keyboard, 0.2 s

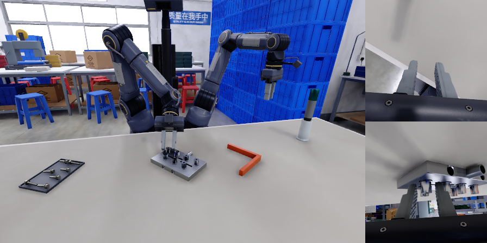R -51 334 607, -1 61 -79, 100 0 -2, 26. L 386 197 825, 0 100 -1, -72 -1 -69, 25. Base. Camera 369, 0 36 93, 100 0 0

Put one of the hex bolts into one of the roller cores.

R> r2
